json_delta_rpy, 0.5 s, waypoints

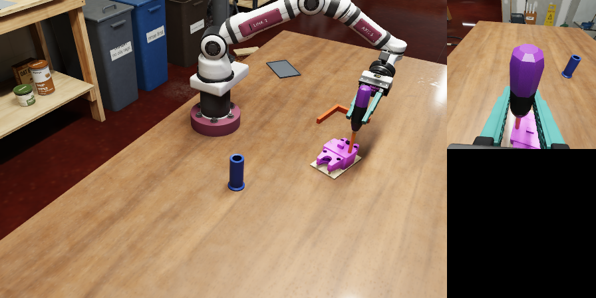R 458 0 940, -6 -87 -49, -100 7 0, 32. Camera 630 -968 1528, -42 68 -61, 85 53 0

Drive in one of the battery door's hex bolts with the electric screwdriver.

{"arm": {"position": {"x": -0.4, "y": -1.9, "z": 6.3}, "rotation": {"roll": 1.2, "pitch": -0.2, "yaw": -0.1}, "grip": 0.01}}
